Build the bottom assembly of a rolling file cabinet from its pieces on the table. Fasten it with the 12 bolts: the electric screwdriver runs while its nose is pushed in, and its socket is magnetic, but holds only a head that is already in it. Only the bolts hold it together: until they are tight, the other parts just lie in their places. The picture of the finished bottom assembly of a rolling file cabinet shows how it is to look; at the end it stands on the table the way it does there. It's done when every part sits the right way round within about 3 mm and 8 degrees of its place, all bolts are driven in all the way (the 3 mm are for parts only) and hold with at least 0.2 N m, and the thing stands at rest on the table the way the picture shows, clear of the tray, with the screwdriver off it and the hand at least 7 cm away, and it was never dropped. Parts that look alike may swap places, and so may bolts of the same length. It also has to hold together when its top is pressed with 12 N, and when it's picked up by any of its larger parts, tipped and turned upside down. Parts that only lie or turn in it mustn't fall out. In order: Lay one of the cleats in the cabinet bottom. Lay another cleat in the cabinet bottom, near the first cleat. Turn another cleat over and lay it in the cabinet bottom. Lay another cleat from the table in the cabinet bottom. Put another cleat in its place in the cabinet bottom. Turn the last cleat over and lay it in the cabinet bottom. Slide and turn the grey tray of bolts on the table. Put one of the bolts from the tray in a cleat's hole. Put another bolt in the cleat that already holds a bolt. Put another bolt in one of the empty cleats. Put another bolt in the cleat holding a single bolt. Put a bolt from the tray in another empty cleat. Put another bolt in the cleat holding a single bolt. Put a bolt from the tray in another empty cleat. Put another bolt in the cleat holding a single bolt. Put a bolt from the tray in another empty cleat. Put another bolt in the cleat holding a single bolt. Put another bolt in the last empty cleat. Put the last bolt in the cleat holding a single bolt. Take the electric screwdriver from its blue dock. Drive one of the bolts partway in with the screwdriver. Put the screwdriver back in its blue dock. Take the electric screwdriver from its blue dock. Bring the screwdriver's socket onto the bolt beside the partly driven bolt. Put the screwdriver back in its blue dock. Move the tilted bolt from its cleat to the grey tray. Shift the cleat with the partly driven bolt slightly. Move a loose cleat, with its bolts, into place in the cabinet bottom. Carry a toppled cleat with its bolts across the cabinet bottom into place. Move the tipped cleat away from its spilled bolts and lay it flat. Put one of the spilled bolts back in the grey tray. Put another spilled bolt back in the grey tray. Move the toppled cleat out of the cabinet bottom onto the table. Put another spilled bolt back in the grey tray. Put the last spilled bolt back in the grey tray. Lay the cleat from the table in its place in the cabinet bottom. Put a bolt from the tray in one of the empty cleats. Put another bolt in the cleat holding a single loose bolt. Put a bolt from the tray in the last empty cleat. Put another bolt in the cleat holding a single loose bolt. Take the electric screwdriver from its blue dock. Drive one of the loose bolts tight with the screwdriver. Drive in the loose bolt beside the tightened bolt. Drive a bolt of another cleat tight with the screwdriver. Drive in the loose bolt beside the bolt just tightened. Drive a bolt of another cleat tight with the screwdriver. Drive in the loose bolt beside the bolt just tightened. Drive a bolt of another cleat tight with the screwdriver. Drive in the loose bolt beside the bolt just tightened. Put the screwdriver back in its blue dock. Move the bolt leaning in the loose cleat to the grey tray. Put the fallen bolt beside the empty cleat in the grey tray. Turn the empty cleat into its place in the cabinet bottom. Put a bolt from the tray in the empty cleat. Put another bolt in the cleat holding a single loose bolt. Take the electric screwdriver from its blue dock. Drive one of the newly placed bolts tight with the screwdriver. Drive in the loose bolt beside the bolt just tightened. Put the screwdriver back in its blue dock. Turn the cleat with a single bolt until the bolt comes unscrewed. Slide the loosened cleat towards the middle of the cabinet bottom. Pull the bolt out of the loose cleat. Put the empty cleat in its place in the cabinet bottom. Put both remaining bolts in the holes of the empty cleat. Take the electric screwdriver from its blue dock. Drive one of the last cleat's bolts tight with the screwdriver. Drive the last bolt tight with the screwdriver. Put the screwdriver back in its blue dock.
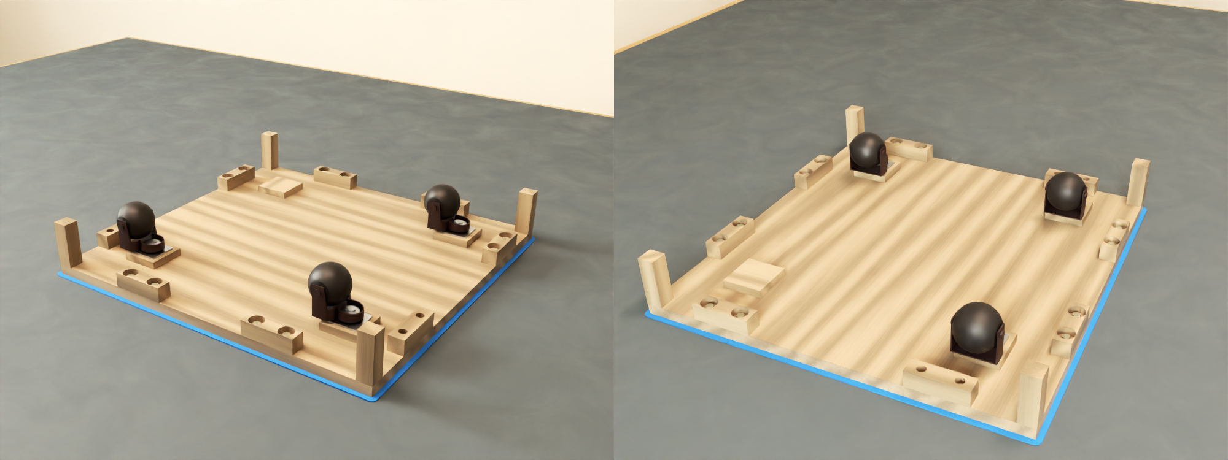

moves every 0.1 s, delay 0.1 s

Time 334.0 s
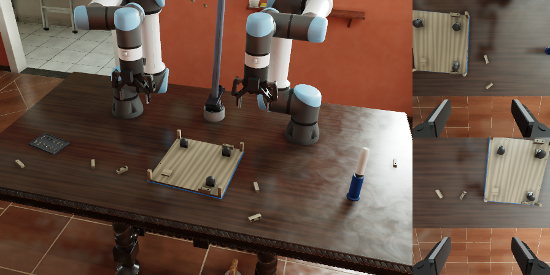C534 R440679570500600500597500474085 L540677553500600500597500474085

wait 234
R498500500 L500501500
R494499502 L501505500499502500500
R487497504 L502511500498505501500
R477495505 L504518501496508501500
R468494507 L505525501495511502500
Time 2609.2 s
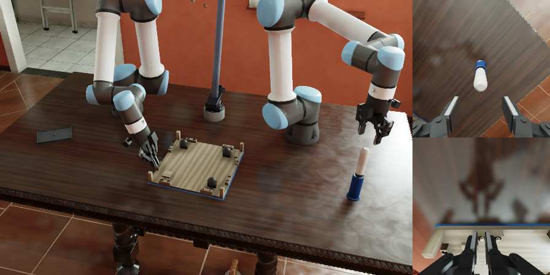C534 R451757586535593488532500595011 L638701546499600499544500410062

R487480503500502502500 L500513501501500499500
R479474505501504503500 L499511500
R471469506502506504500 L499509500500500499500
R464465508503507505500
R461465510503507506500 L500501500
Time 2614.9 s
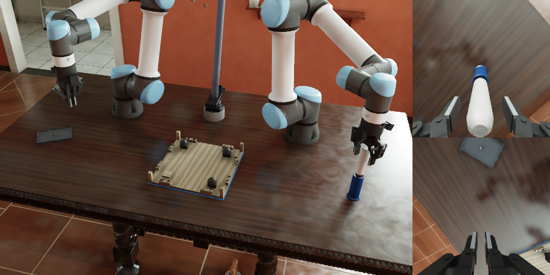C534 R373701607500600500570500571011 L638722546500600500544500410042

L500500500500500500470
hold
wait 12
L500495500
L500489500
L500477500
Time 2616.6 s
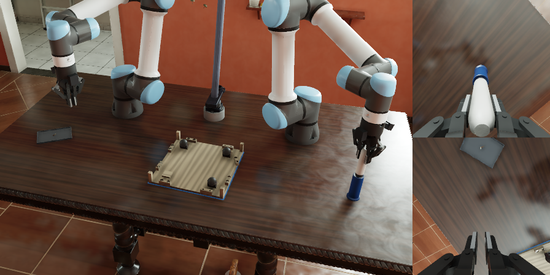C534 R373701607500600500570500571011 L638721546500600500544500410029

L500467501
L500456501
L499450501
L498447500
L496449500
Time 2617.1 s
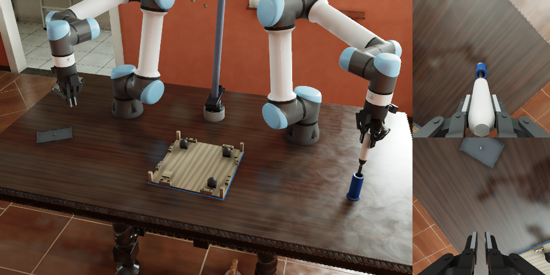C534 R373701607500600500570500571011 L637703547500600500544500410029

L490456501
L482464503
L471475505
L462485506
L456496508
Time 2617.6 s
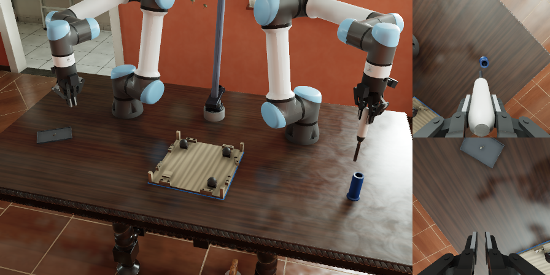C534 R373701607500600500570500571011 L627681549501600500544500410029

L452502509
L450505510
L449505511
L448506511
L448505510
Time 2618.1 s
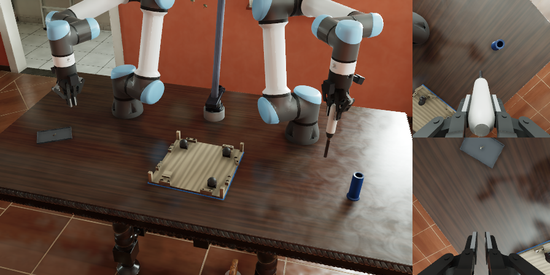C534 R373701607500600500570500571011 L601683554501600500544500410029

L448506509
L448507509
L449507510
L449505511
L449505511
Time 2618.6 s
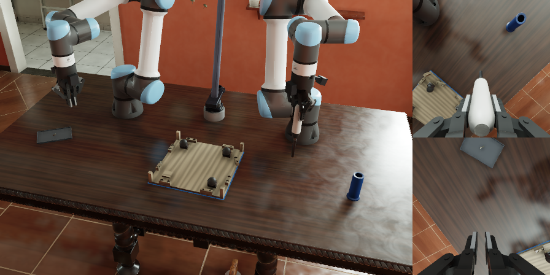C534 R373701607500600500570500571011 L573686560501600500544500410029

L449506510
L449507509
L448507508
L447507509
L447507509
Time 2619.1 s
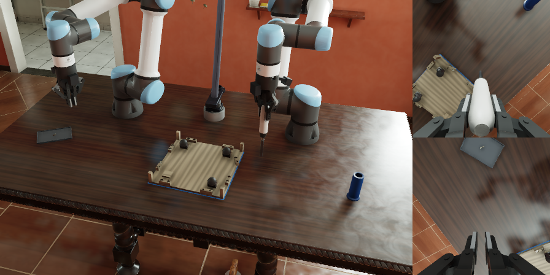C534 R373701607500600500570500571011 L545690565502600500544499410029

L449508509
L450509509
L449509510
L448507511
L448507510
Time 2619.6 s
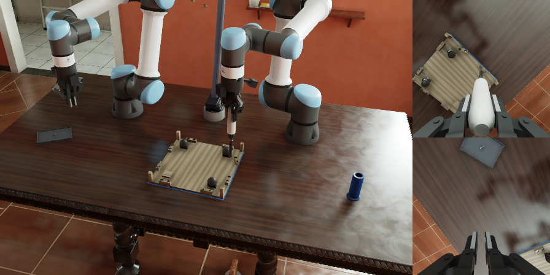C534 R373701607500600500570500571011 L517695571502600500544499410029

L448507510
L448508509
L447508509
L446509509
L446509509
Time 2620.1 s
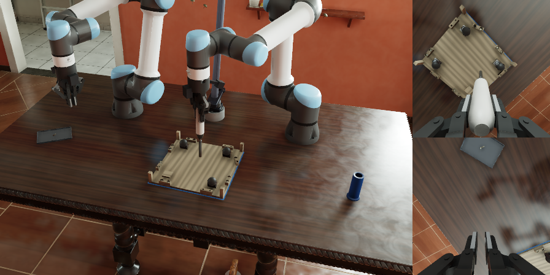C534 R373701607500600500570500571011 L489699577502600500544499410029

L447510509
L448511510
L452513510
L456515509
L464517506
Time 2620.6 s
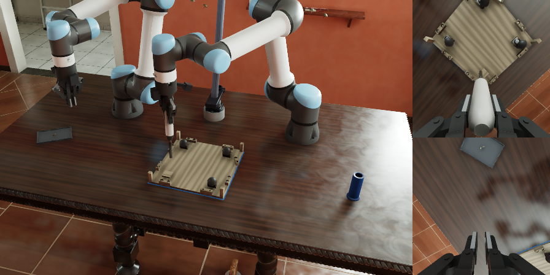C534 R373701607500600500570500571011 L462705582502600500544499410029

L474517503
L483515501
L491511501
L497505500
L499501499
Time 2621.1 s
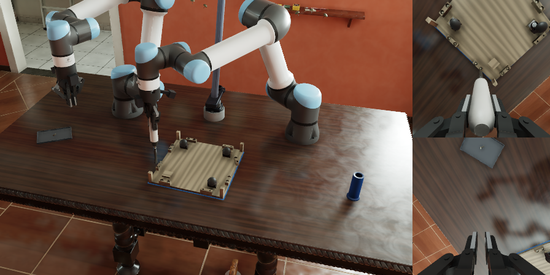C534 R373701607500600500570500571011 L451713584501600500544499410029

hold
hold
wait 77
L501500501
L503502502
L505503502
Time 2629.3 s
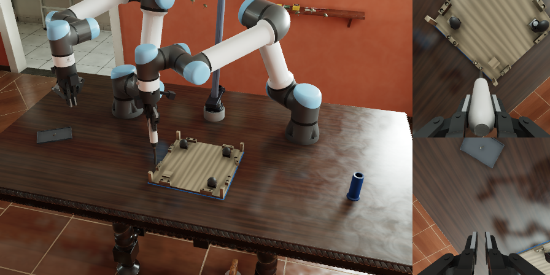C534 R373701607500600500570500571011 L452714584501600500544499410029

L505504502
L504503502
L502502501
L501502500
L500502500
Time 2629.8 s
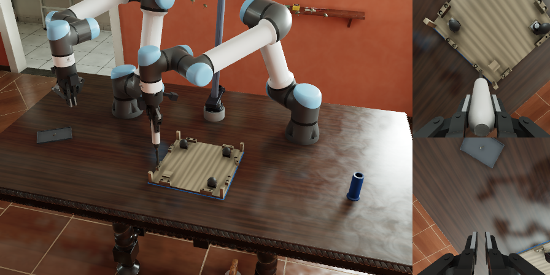C534 R373701607500600500570500571011 L453716585501600500544499410029

L500502500
L501501500
L501501500
hold
L500501499
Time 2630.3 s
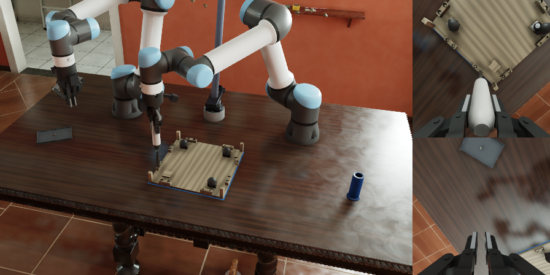C534 R373701607500600500570500571011 L454717585501600500544499410029

hold
hold
hold
hold
hold
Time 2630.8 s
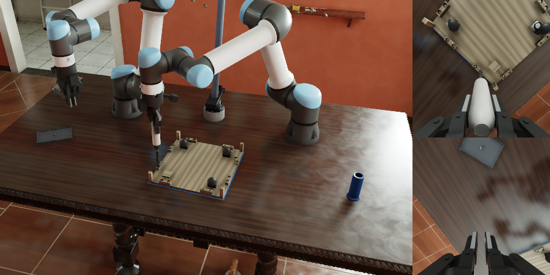C534 R373701607500600500570500571011 L454717585501600500544500410029

hold
hold
hold
hold
hold
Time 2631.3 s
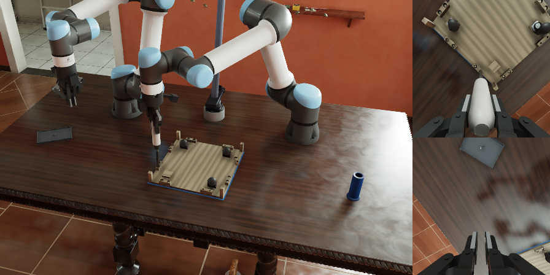C534 R373701607500600500570500571011 L454717585501600500544500410029

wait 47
L500505500
L500508500
L500507500
L500505500
L500505500
L501505501
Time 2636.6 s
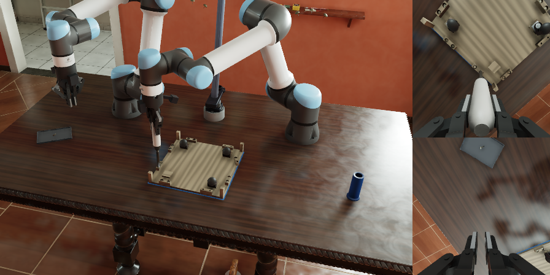C534 R373701607500600500570500571011 L454718585501600500544500410029

L500505500
L500506500
hold
L501506500
hold
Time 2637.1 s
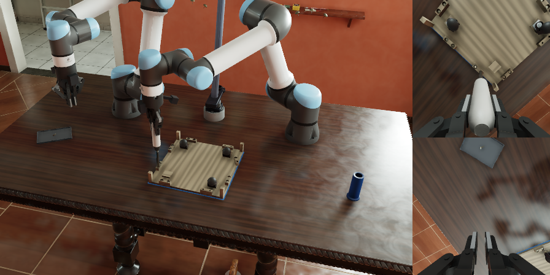C534 R373701607500600500570500571011 L454719585501600500544500410029

L500507500
hold
hold
hold
hold
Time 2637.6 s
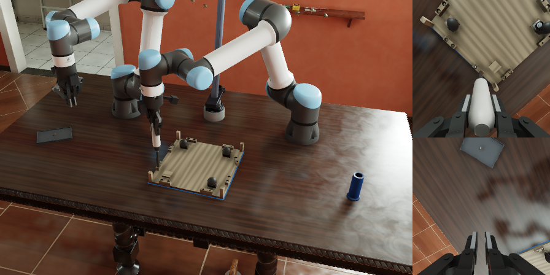C534 R373701607500600500570500571011 L454719585501600500544500410029

hold
hold
hold
hold
hold
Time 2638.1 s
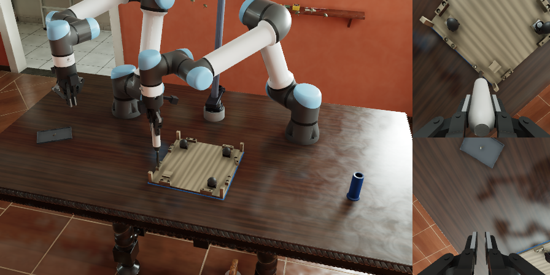C534 R373701607500600500570500571011 L454719585501600500544500410029

hold
hold
hold
L500504500
L500501500
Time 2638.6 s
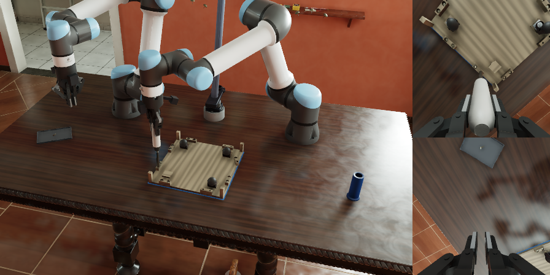C534 R373701607500600500570500571011 L454719585501600500544500410029

L500497500
L500495500
L500495500
hold
hold
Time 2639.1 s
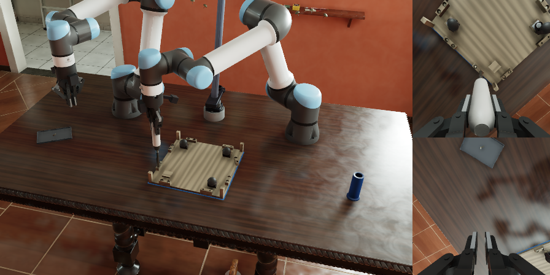C534 R373701607500600500570500571011 L454717585501600500544499410029

hold
hold
hold
hold
hold
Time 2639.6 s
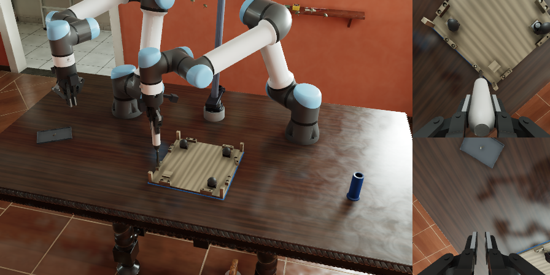C534 R373701607500600500570500571011 L454717585501600500544499410029

hold
hold
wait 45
L500498501
L500492504
L499487507
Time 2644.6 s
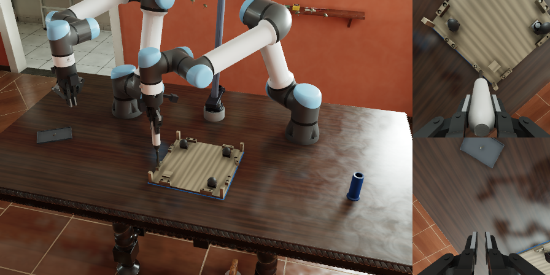C534 R373701607500600500570500571011 L454717585501600500544499410029

L499489511
L500495512
L500498508
hold
hold
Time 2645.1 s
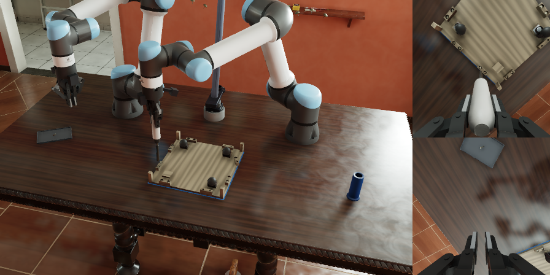C534 R373701607500600500570500571011 L453713590501600499544499410029

hold
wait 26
L501500500
L502500500
L504501500
L506502499
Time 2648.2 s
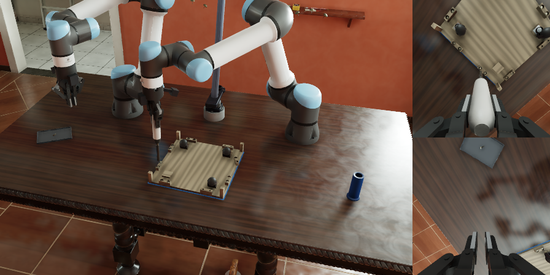C534 R373701607500600500570500571011 L454713590501600500544499410029

L508503499
L509503499
L509504499
L507506499
L503506500
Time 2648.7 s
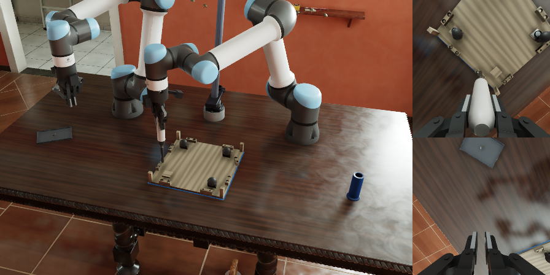C534 R373701607500600500570500571011 L459716589501600500544499410029

L501507500
L500507500
L500505500
L500503501
hold
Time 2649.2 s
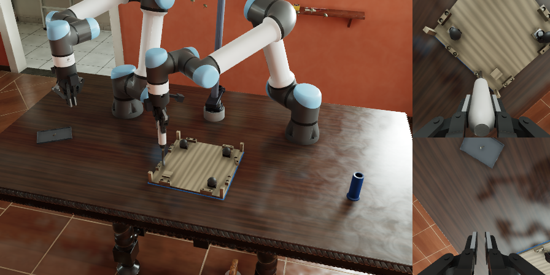C534 R373701607500600500570500571011 L459720589501600500544499410029

L500500500
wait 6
L499499500
hold
L499500501
hold
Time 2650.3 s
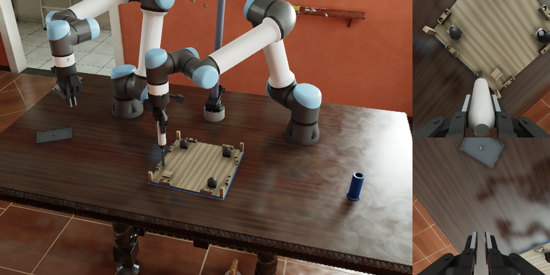C534 R373701607500600500570500571011 L458720589501600500544499410029

hold
hold
hold
hold
hold
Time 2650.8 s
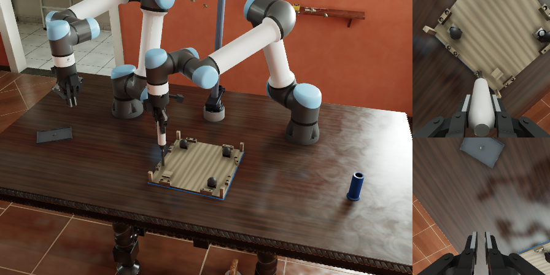C534 R373701607500600500570500571011 L458720590501600500544499410029

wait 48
L501498500
L501495499
L501492499
L501490499
L500489500
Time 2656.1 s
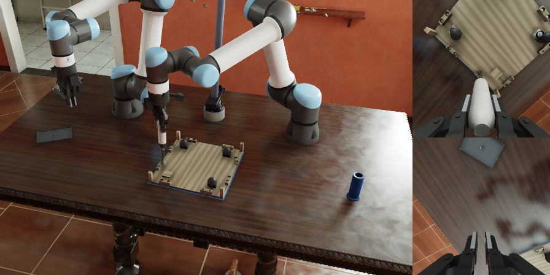C534 R373701607500600500570500571011 L459717589501600500544499410029

L500491500
L500493500
hold
hold
hold
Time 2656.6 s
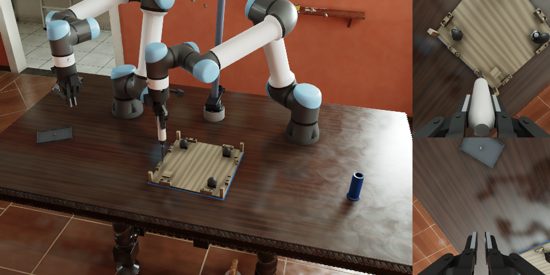C534 R373701607500600500570500571011 L459715589501600500544499410029

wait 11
L498497499
L496495497
L493494494
L489497491
L487499489
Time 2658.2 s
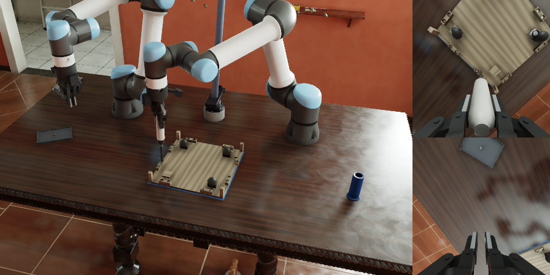C534 R373701607500600500570500571011 L457713588501600500544499410029

L488501490
L491500493
hold
L499499499
hold
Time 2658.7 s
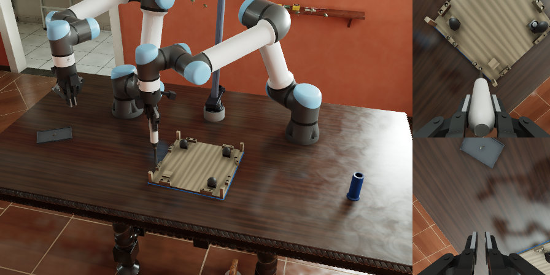C534 R373701607500600500570500571011 L452713584501600500544499410029

hold
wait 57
L502501501
L504504503
L504506504
L504506503
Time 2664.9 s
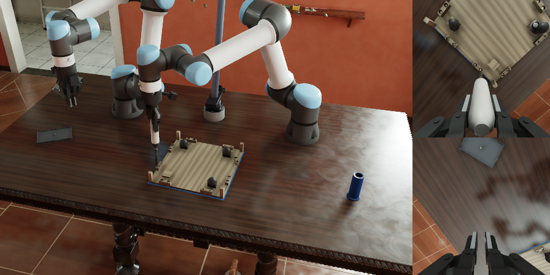C534 R373701607500600500570500571011 L453715584501600500544499410029

L502504501
L500503500
hold
hold
hold
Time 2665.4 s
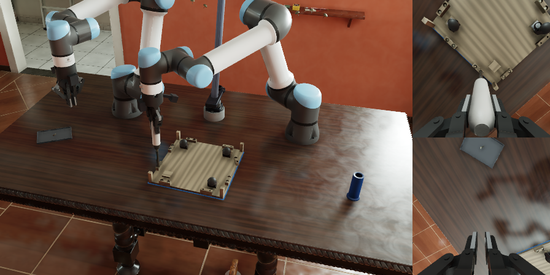C534 R373701607500600500570500571011 L454717585501600500544499410029

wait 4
L500501500
L500503500
L500506500
L500506500
L500506500
